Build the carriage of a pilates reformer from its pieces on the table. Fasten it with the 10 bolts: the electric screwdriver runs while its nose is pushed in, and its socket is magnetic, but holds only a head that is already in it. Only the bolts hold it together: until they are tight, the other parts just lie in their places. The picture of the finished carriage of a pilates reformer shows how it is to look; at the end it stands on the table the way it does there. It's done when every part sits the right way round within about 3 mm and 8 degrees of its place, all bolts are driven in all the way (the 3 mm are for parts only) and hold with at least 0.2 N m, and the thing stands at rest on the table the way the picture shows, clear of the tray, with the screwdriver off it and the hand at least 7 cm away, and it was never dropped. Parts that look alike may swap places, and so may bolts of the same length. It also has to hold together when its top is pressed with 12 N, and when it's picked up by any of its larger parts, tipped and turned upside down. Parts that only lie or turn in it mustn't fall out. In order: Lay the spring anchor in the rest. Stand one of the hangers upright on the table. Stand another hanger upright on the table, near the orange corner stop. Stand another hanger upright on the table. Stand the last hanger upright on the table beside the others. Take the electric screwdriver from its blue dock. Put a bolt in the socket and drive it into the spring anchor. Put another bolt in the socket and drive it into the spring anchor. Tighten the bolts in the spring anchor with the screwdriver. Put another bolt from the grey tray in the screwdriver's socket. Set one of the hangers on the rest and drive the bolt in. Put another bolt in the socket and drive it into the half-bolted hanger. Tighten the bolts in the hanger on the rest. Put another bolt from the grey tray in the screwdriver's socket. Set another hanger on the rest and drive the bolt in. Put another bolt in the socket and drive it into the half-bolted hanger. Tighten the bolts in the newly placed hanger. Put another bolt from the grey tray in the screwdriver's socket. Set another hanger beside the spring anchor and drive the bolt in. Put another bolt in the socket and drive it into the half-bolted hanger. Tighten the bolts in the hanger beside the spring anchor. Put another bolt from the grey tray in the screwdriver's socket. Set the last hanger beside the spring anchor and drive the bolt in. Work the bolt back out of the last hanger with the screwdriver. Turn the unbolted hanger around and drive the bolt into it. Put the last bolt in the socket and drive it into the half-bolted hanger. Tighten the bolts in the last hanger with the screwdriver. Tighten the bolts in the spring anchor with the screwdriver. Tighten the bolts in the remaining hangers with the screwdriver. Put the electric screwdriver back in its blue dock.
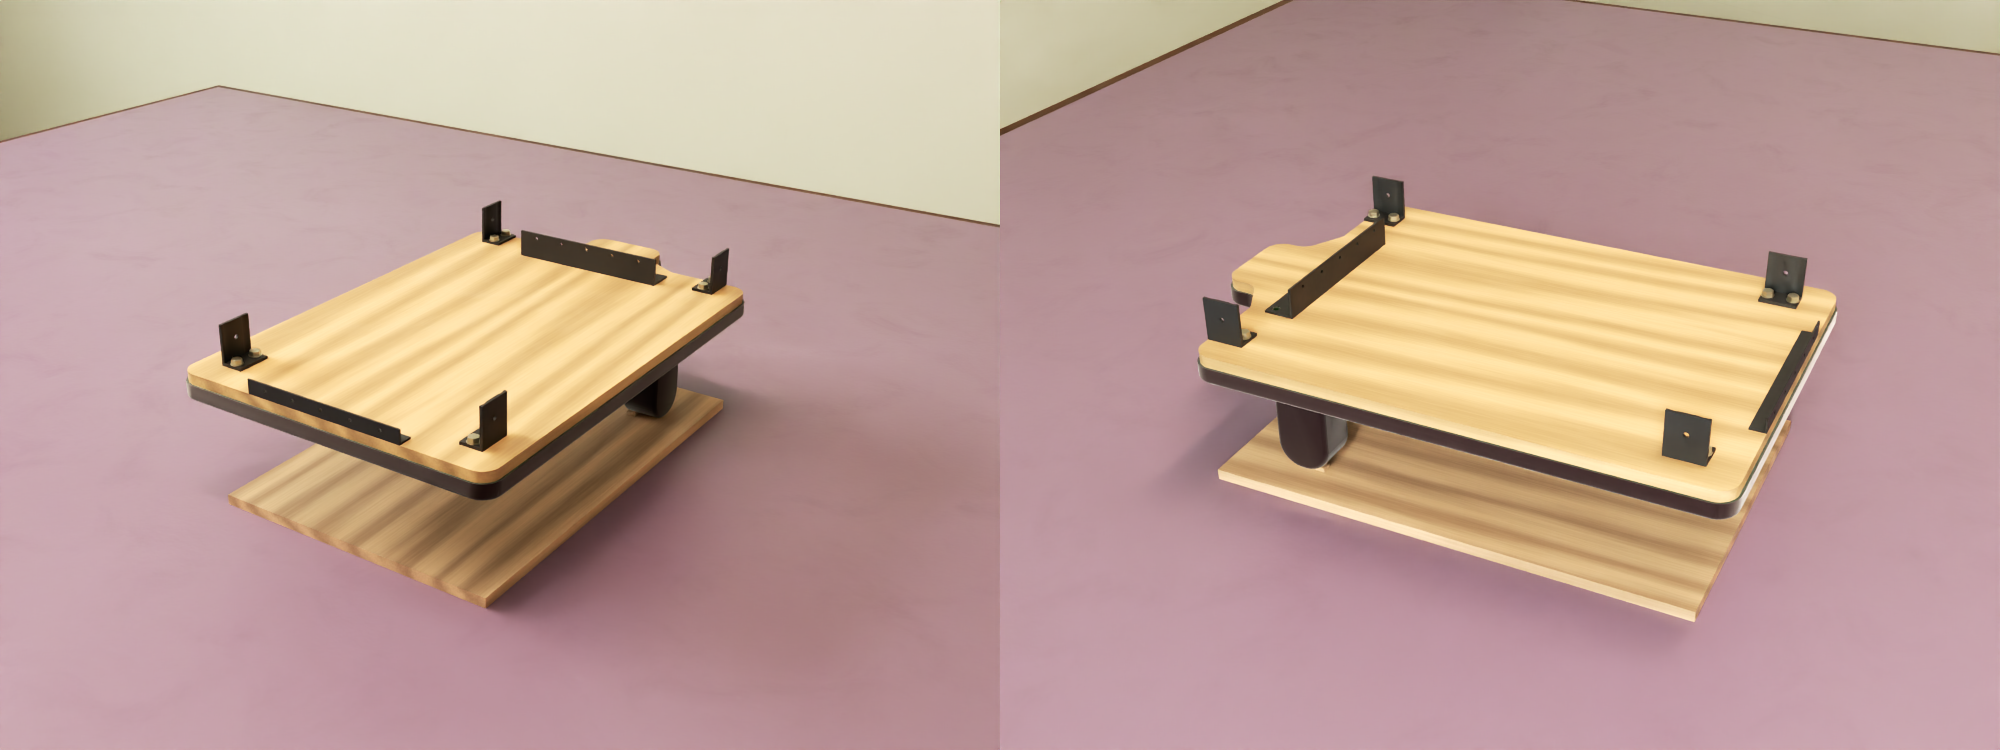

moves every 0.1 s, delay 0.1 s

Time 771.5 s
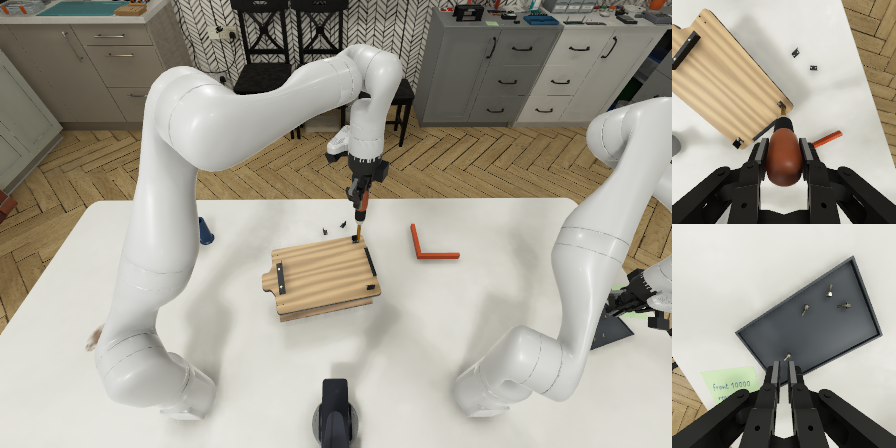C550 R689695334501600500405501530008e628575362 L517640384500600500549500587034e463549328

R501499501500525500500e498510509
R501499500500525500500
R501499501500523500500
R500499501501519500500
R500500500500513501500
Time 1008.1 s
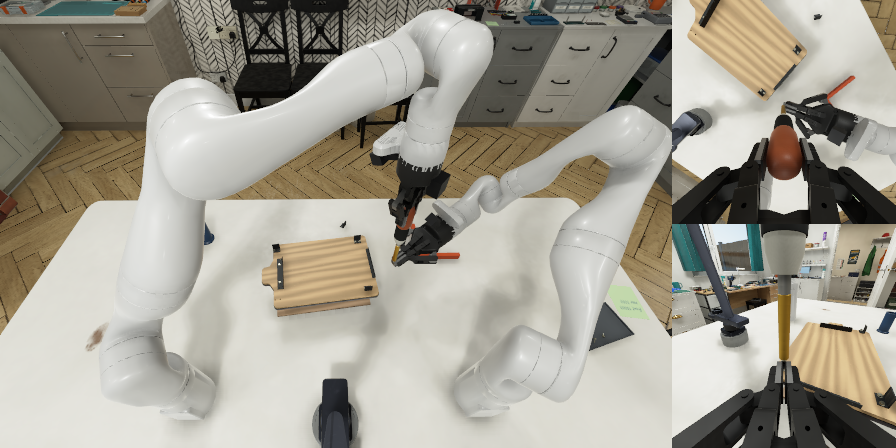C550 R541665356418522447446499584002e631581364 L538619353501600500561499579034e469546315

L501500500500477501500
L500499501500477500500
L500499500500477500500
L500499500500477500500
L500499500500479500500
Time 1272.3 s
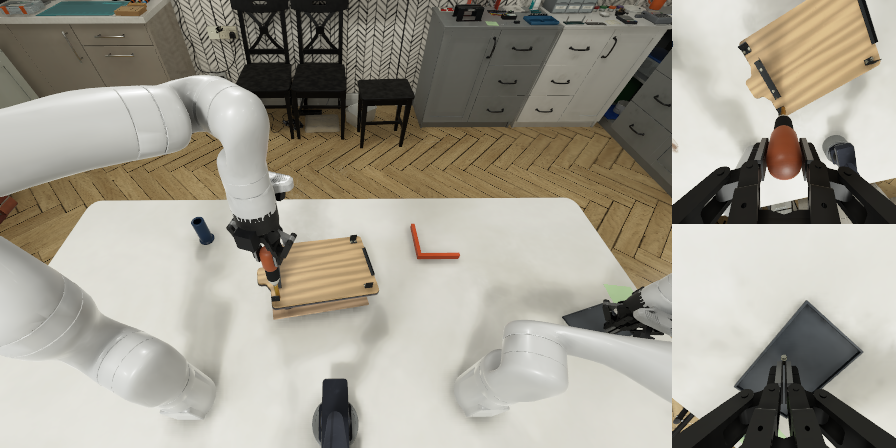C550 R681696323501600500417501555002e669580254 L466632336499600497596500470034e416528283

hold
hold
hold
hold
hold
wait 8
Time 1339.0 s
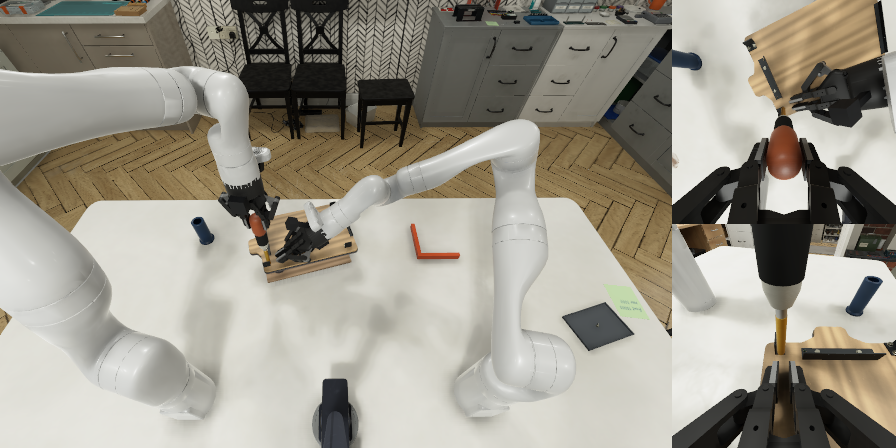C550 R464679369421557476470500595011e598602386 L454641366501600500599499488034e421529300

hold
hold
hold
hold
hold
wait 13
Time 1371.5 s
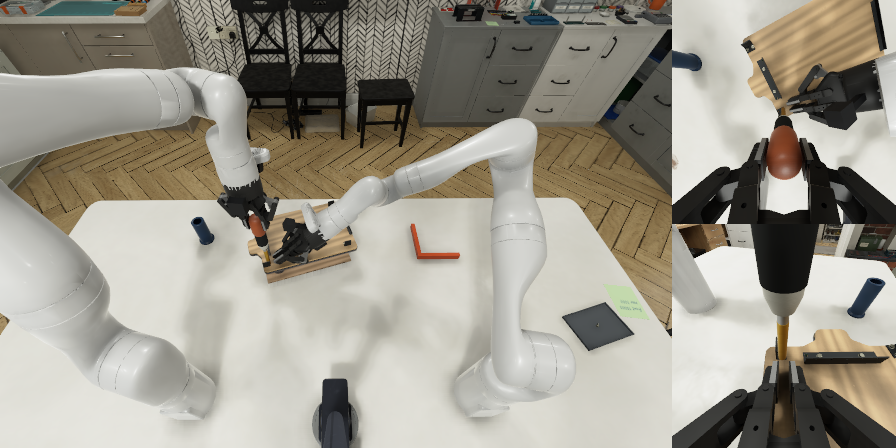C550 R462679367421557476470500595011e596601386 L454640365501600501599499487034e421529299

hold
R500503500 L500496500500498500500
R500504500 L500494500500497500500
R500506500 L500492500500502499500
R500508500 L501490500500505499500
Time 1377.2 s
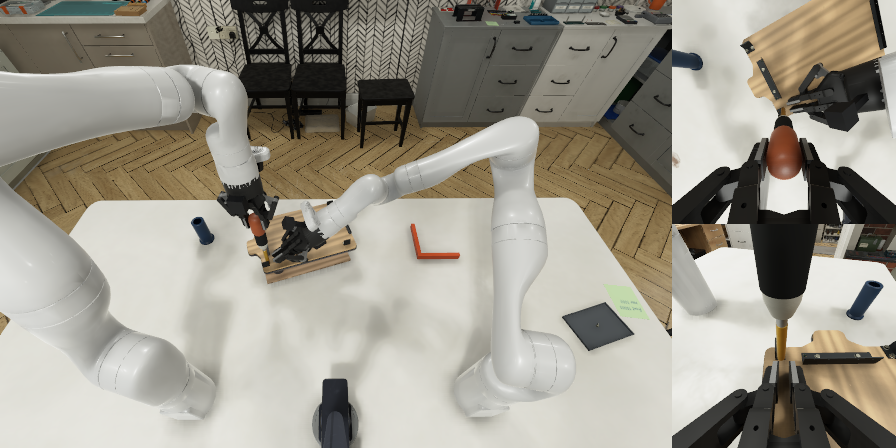C550 R462677367421557476470499595011e596600385 L454640365501600501599499487034e421529299

L500500500
hold
hold
hold
hold
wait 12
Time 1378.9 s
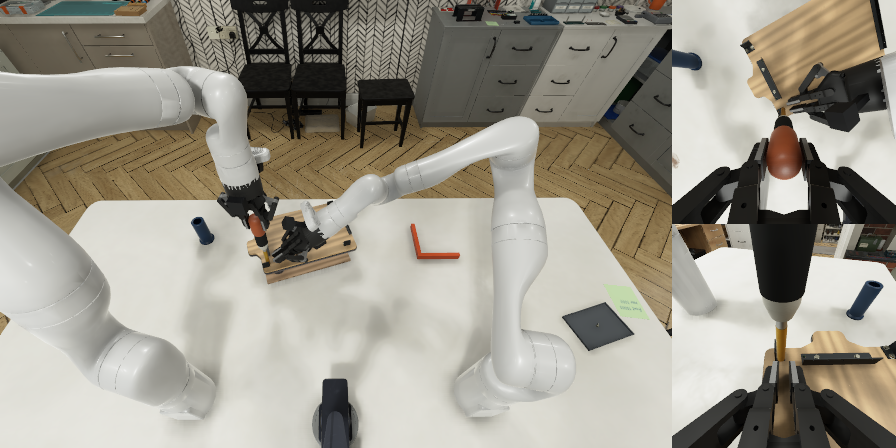C550 R462677367421557476470499595011e596600385 L454640365501600501599499487034e421529299

hold
hold
hold
hold
hold
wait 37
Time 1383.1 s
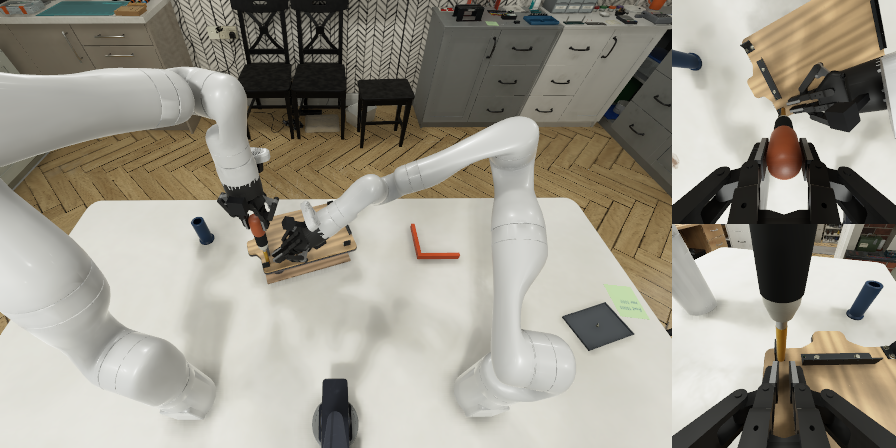C550 R462677367421557476470499595011e596600385 L454640365501600501599499487034e421529299

hold
hold
hold
hold
hold
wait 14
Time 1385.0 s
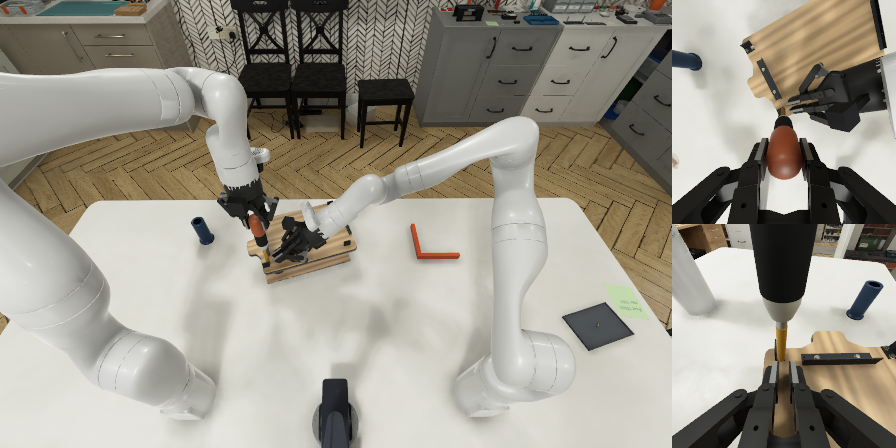C550 R462677367421557476470499595011e596600385 L454640365501600501599499487034e421529299

hold
hold
hold
hold
hold
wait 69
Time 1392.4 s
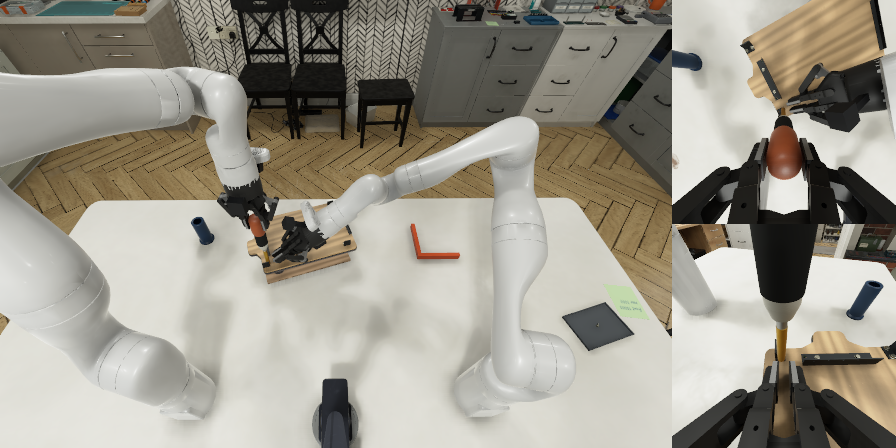C550 R462677367421557476470499595011e596600385 L454640365501600501599499487034e421529299

hold
hold
hold
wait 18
R501499500
R506494502
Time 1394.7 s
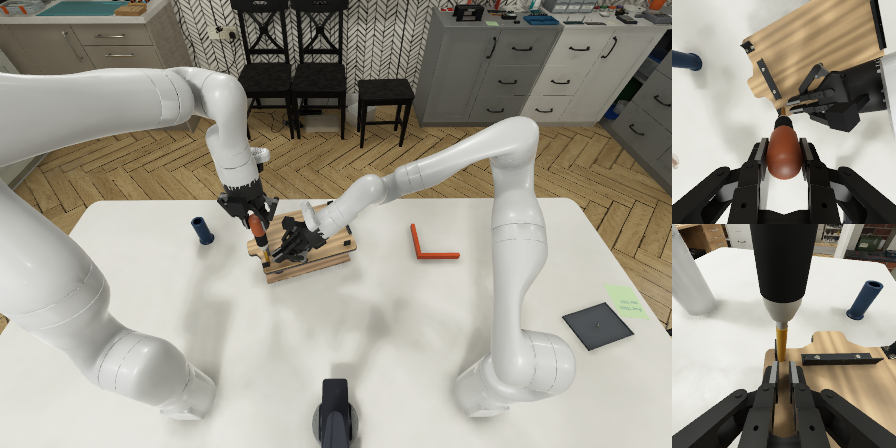C550 R462677367421557476470499595011e596600385 L454640365501600501599499487034e421529299

R513489504
R518486506
R519485503497501499500e520489492
R515484495489505497500
R509486485480508495500
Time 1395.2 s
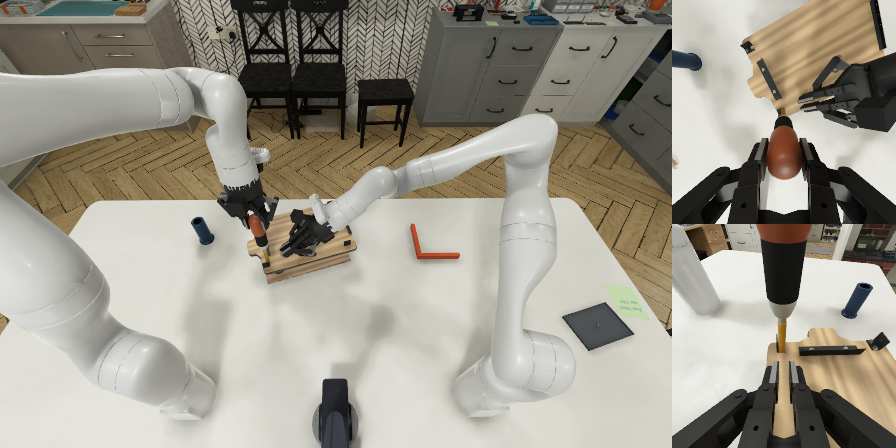C550 R469672369421557476471501596011e604596383 L454640365501600501599499487034e421529299

R502492479475511493500
R496496478473512492500
R494498477472512492500
R495497481472512493500
R496497484473512493500
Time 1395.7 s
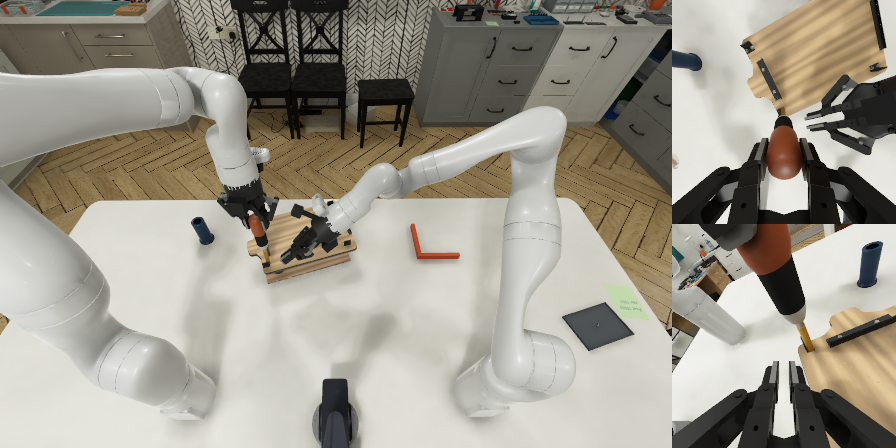C550 R470668359423554467493545589011e603592381 L454640365501600501599499487034e421529299

R496498485473512492500e494500501
R496498486472513492500
R496498489472513492500
R497499490473512493500
R497499490473512493500
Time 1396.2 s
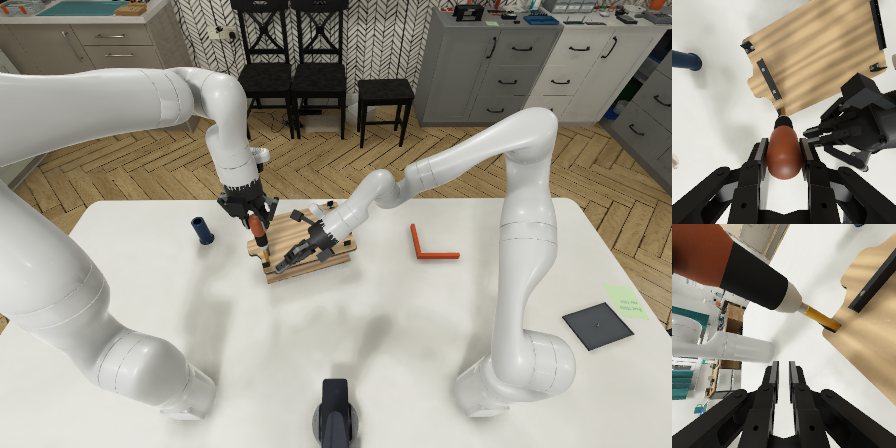C550 R468667351421546459520582553011e600593382 L454640365501600501599499487034e421529299

R497499490473512492500
R497498490473513492500
R497498490472513493500
R498499491472513493500e504514504
R498498493473512493500
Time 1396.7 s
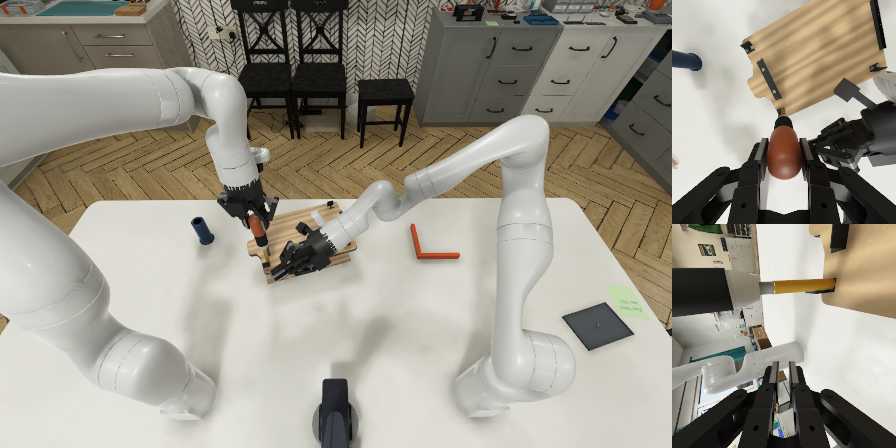C550 R466666346417536458539592500011e601599384 L454640365501600501599499487034e421529299

R497498492473512492500
R497499493473513492500
R497499491472512493500
R498499492472512493500
R498498492473512492500
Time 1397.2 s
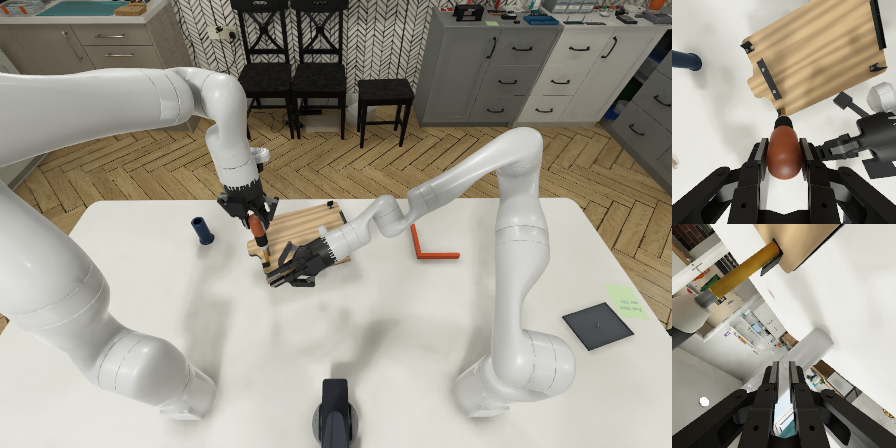C550 R465665341412527462545572447011e604609387 L454640365501600501599499487034e421529299

R498499492475512492500
R497500493476512493500
R492505499482509495500
R487510506489505497500
R487511509495502499500
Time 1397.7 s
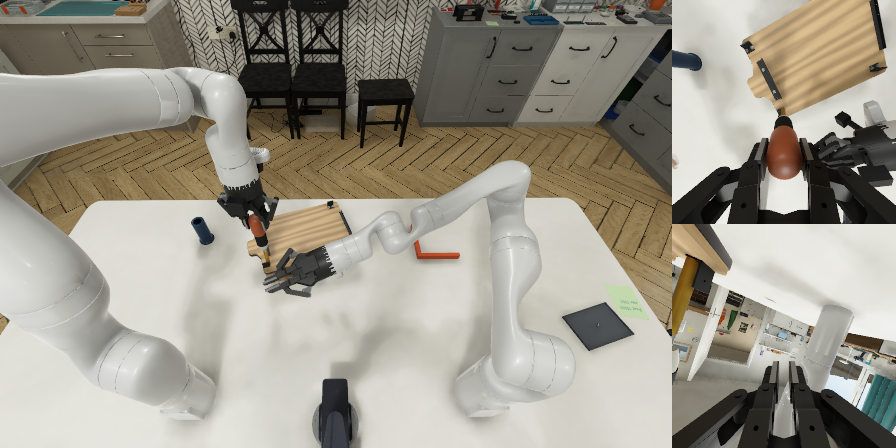C550 R462666338408523469537534414011e608634389 L454640365501600501599499487034e421529299

R491508505
R495504504
R496504503
hold
R499501500
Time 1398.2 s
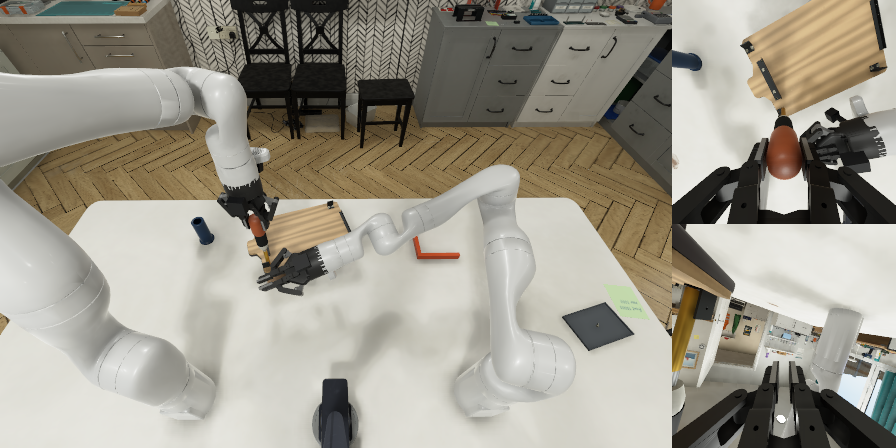C550 R458669341407522470536530412011e604636390 L454640365501600501599499487034e421529299

R500500501
hold
hold
hold
hold
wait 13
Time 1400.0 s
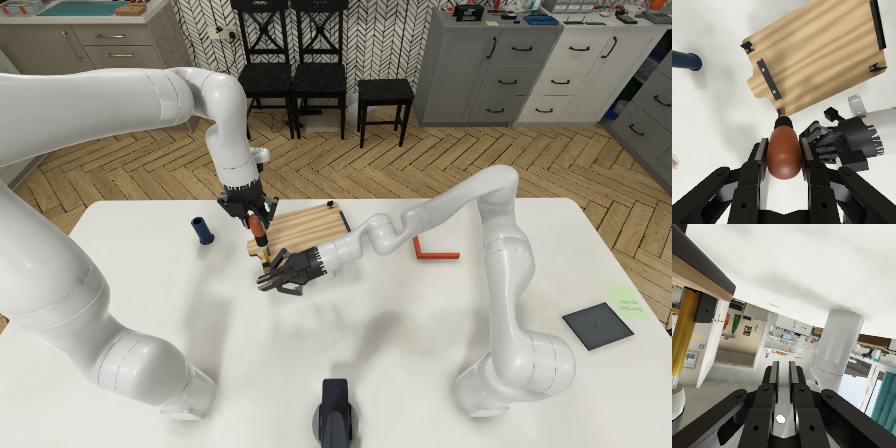C550 R458670341407522470536530412011e604636390 L454640365501600501599499487034e421529299

hold
hold
hold
hold
hold
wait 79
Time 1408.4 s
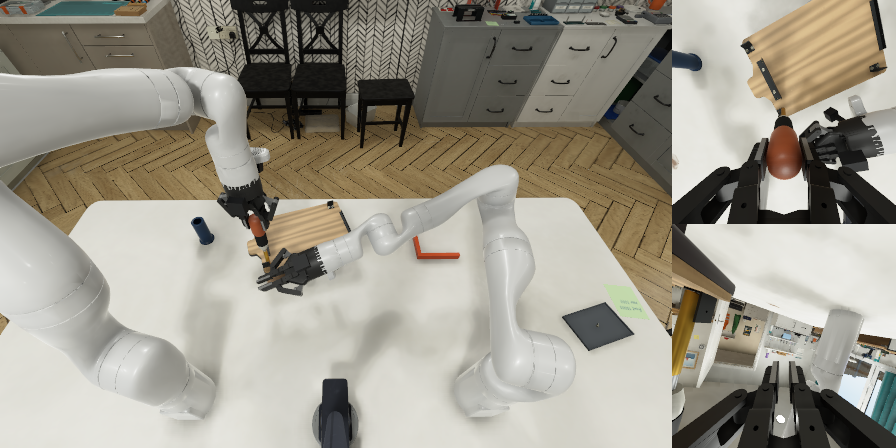C550 R458670341407522470536530412011e604636390 L454640365501600501599499487034e421529299

hold
hold
hold
hold
hold
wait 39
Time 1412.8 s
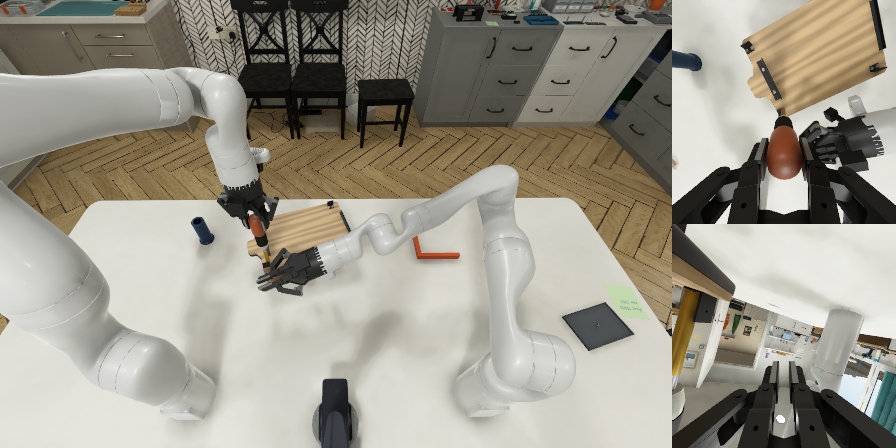C550 R458670341407522470536530412011e604636390 L454640365501600501599499487034e421529299

hold
hold
hold
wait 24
L500501499
L500506498502500500500
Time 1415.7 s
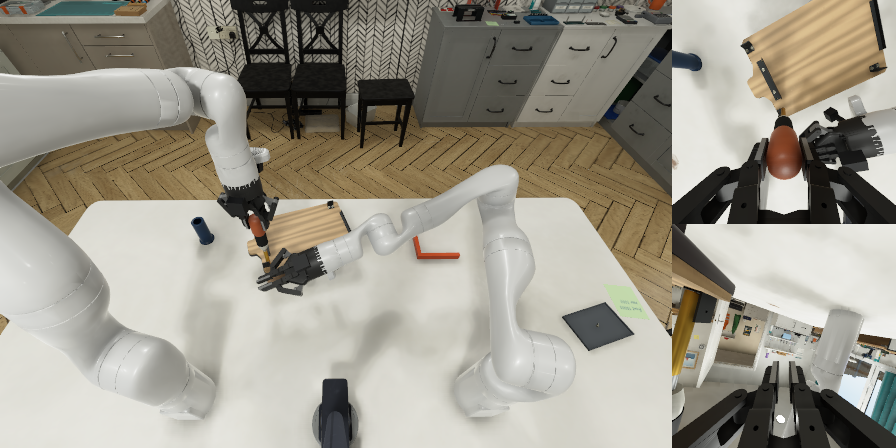C550 R458670341407522470536530412011e604636390 L454640365501600501599499487034e421529299

L500506498503500500500
L500505499
L500501499
L500498500
L500497500
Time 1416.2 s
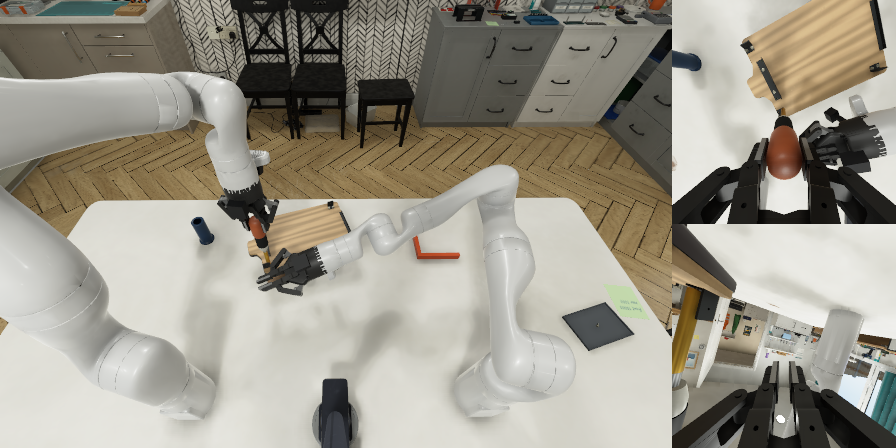C550 R458670341407522470536530412011e604636390 L454641364501600503599499487034e421529298

L500497500
hold
hold
hold
hold
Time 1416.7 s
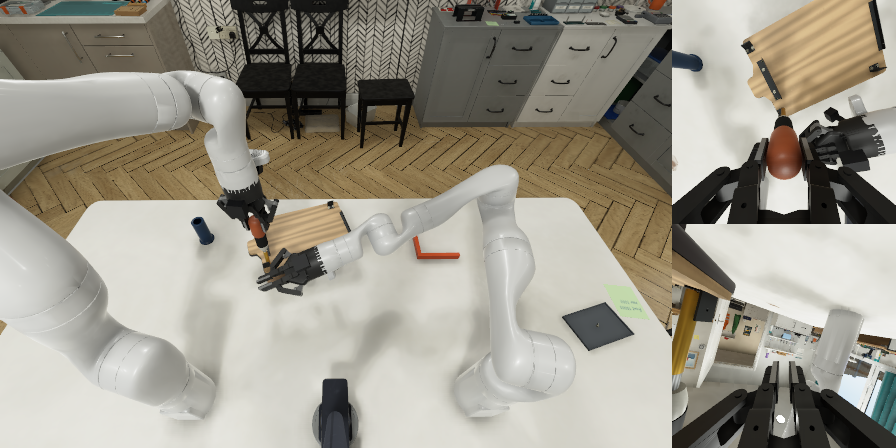C550 R458670341407522470536530412011e604636390 L454640364501600503599499487034e420529297

hold
hold
hold
hold
hold
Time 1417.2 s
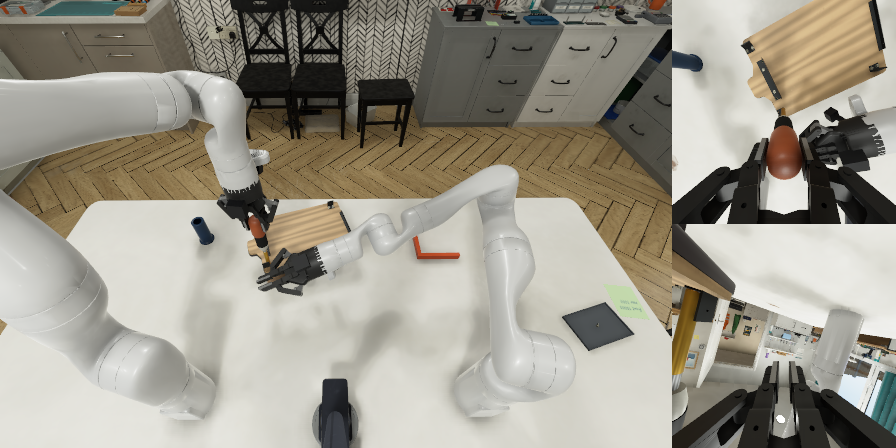C550 R458670341407522470536530412011e604636390 L454640364501600503599499487034e420529297

hold
hold
hold
hold
hold
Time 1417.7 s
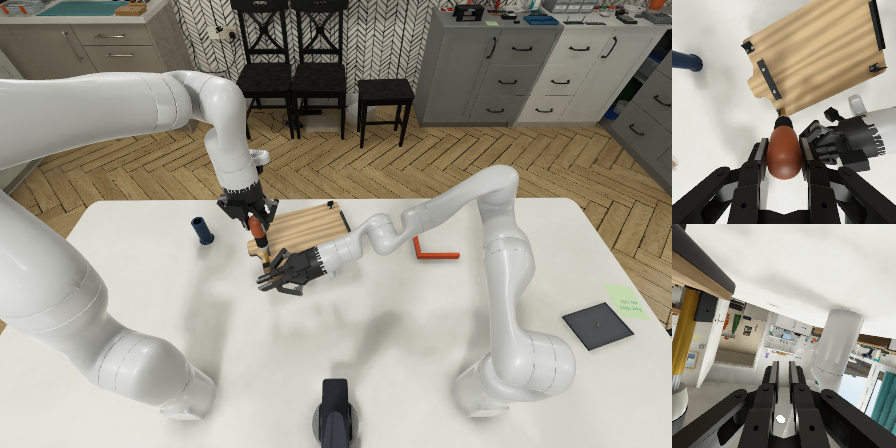C550 R458670341407522470536530412011e604636390 L454640364501600503599499487034e420529297

hold
hold
hold
hold
hold
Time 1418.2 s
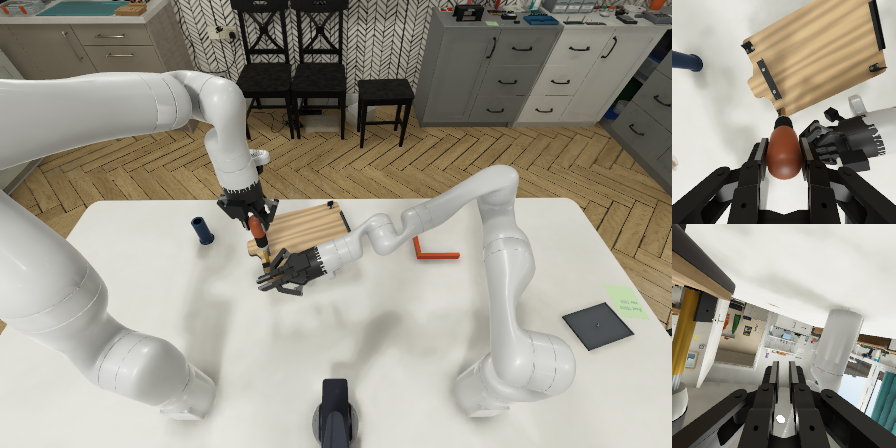C550 R458670341407522470536530412011e604636390 L454640364501600503599499487034e420529297

hold
hold
hold
hold
hold
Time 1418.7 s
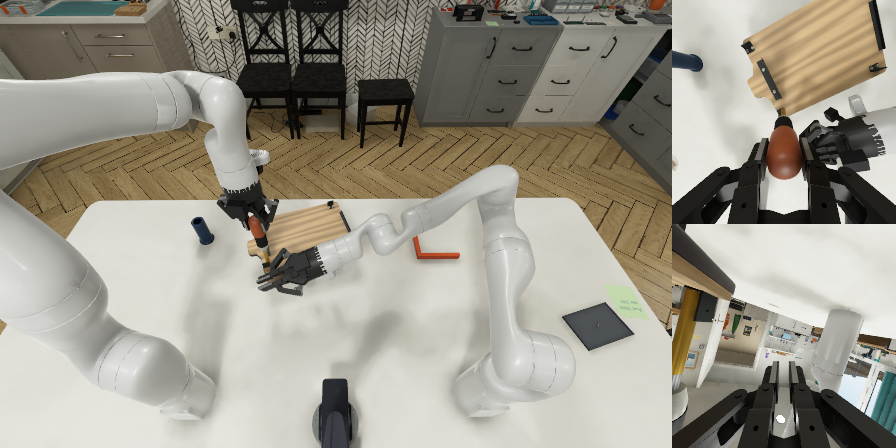C550 R458670341407522470536530412011e604636390 L454640364501600503599499487034e420529297

hold
hold
hold
hold
hold
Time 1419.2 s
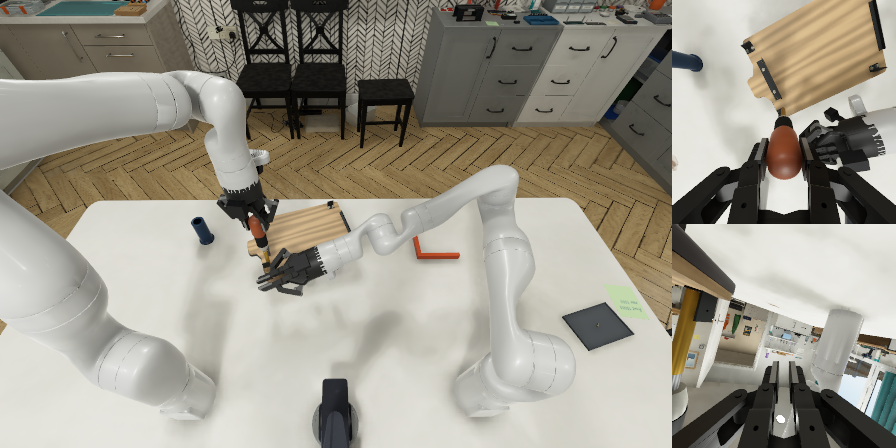C550 R458670341407522470536530412011e604636390 L454640364501600503599499487034e420529297

hold
hold
hold
hold
hold
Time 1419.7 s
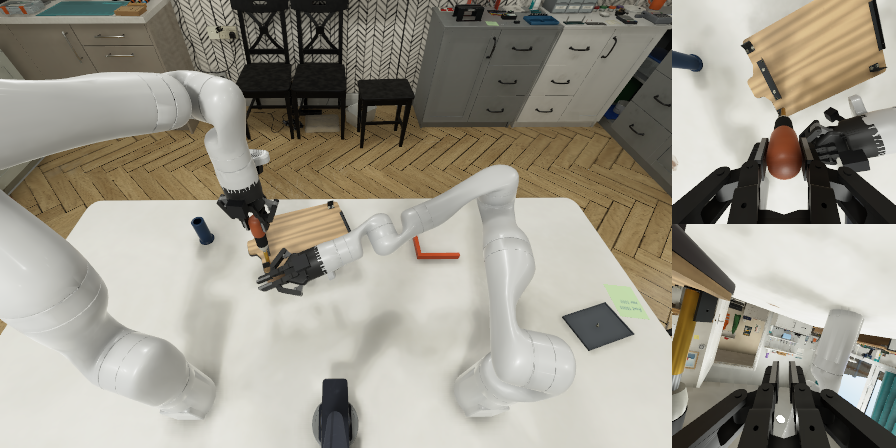C550 R458670341407522470536530412011e604636390 L454640364501600503599499487034e420529297

hold
hold
hold
hold
hold
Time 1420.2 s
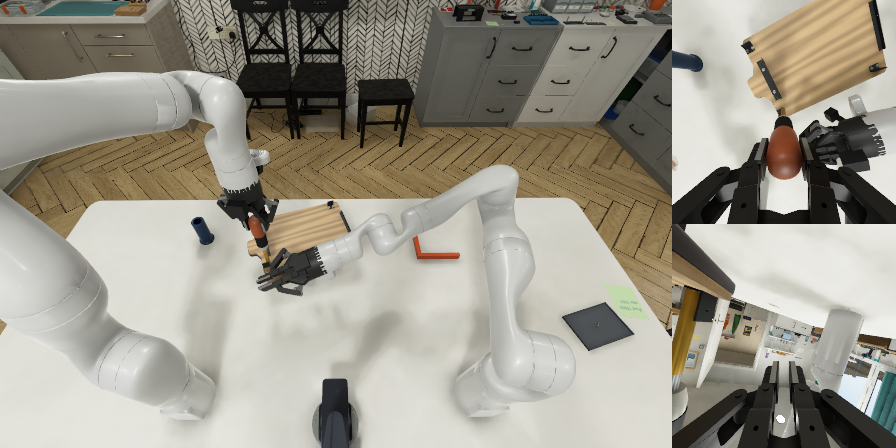C550 R458670341407522470536530412011e604636390 L454640364501600503599499487034e420529297

hold
hold
hold
hold
hold
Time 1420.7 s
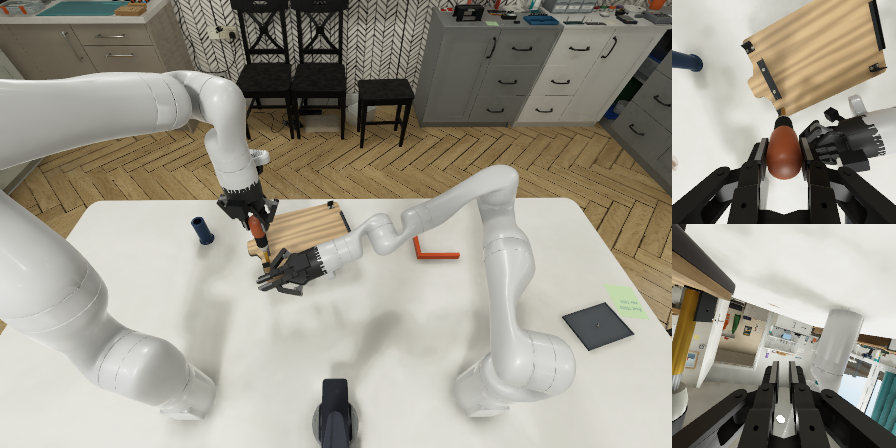C550 R458670341407522470536530412011e604636390 L454640364501600503599499487034e420529297

hold
hold
hold
hold
hold
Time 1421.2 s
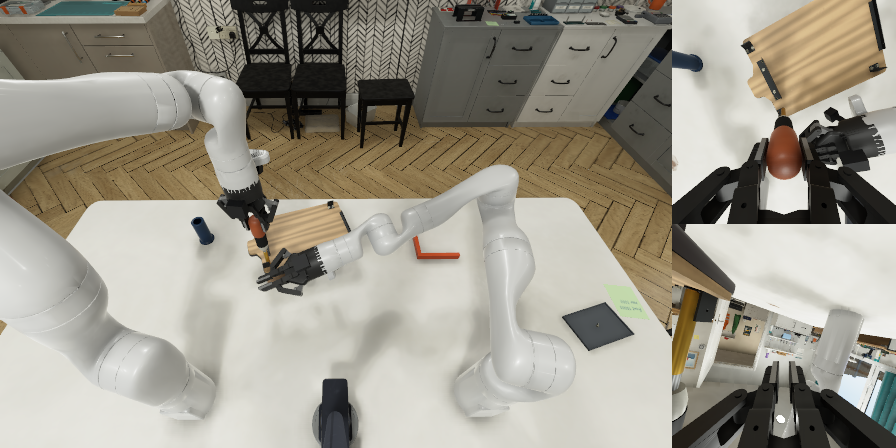C550 R458670341407522470536530412011e604636390 L454640364501600503599499487034e420529297

hold
hold
hold
hold
hold
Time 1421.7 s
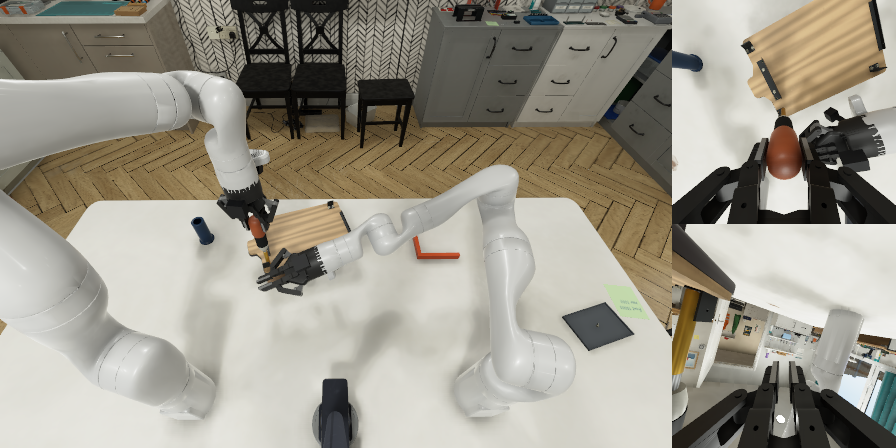C550 R458670341407522470536530412011e604636390 L454640364501600503599499487034e420529297

hold
hold
hold
hold
hold
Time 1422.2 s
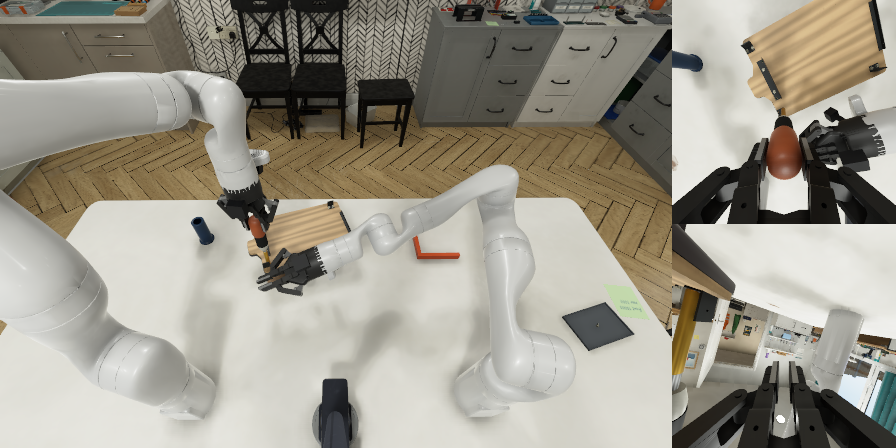C550 R458670341407522470536530412011e604636390 L454640364501600503599499487034e420529297

hold
hold
hold
hold
hold
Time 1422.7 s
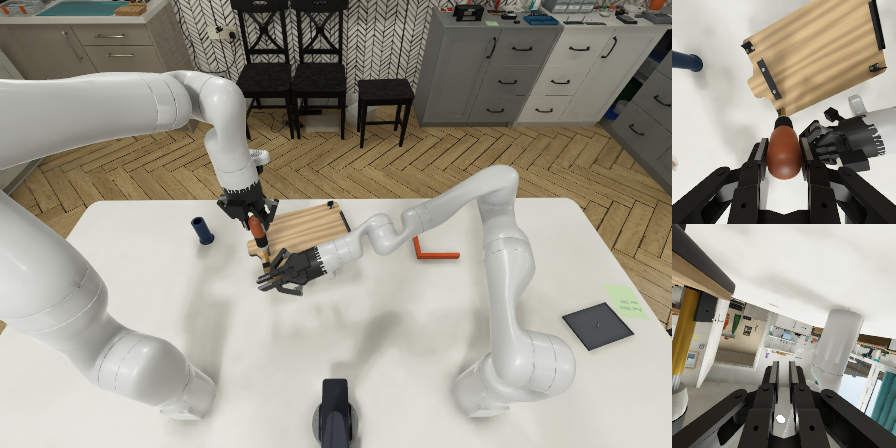C550 R458670341407522470536530412011e604636390 L454640364501600503599499487034e420529297

hold
hold
hold
hold
hold
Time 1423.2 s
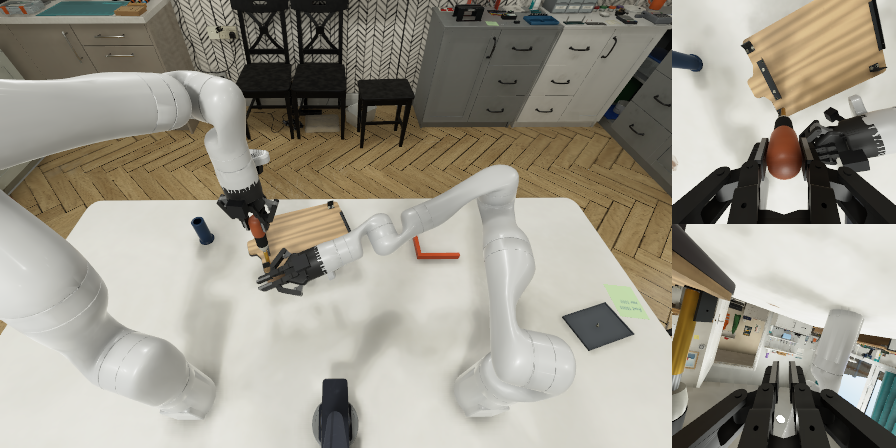C550 R458670341407522470536530412011e604636390 L454640364501600503599499487034e420529297

hold
hold
hold
hold
hold
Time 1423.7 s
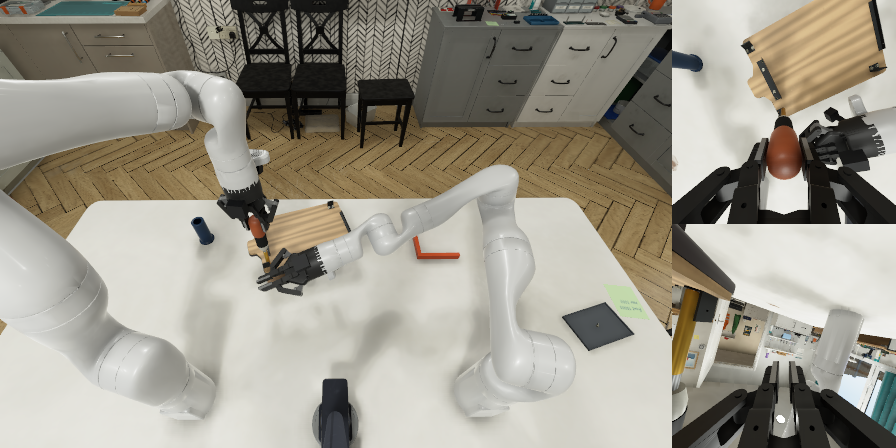C550 R458670341407522470536530412011e604636390 L454640364501600503599499487034e420529297

hold
hold
hold
hold
hold
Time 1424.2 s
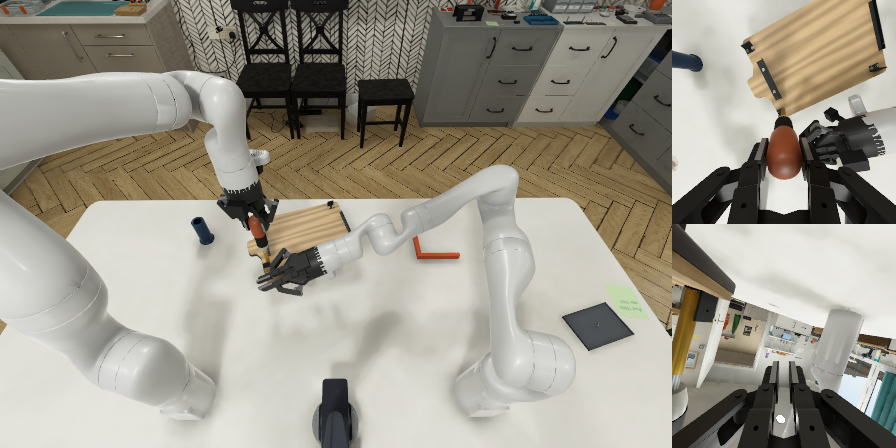C550 R458670341407522470536530412011e604636390 L454640364501600503599499487034e420529297

hold
hold
hold
hold
hold
